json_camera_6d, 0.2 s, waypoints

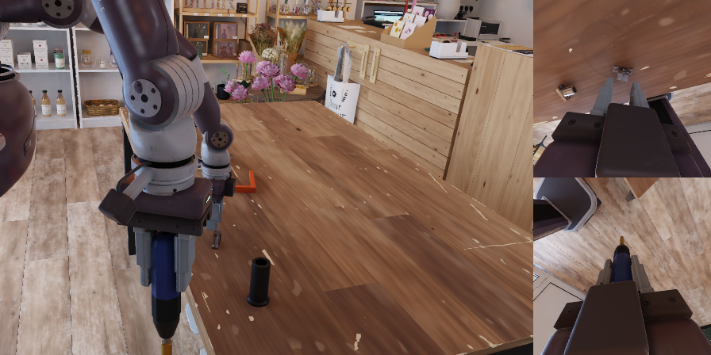R -119 115 597, -7 91 41, 99 13 -11, 33. L -129 106 1222, -8 91 40, -16 38 -91, 33. Base. Camera 1426, 7 -91 -40
{"right": {"position": [-0.119, 0.115, 0.597], "rotation": [0.152, -0.393, 0.907, 0.986, 0.127, -0.110], "gripper": 0.033}, "left": {"position": [-0.129, 0.106, 1.222], "rotation": [0.985, 0.134, -0.113, -0.156, 0.384, -0.910], "gripper": 0.033}, "base": [0.000, 0.000, 0.000]}

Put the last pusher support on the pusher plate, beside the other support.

{"right": {"position": [-0.119, 0.114, 0.597], "rotation": [0.152, -0.392, 0.907, 0.986, 0.124, -0.112], "gripper": 0.022}, "left": {"position": [-0.131, 0.119, 1.228], "rotation": [0.985, 0.131, -0.114, -0.156, 0.387, -0.909], "gripper": 0.033}, "base": [0.000, 0.000, 0.000]}
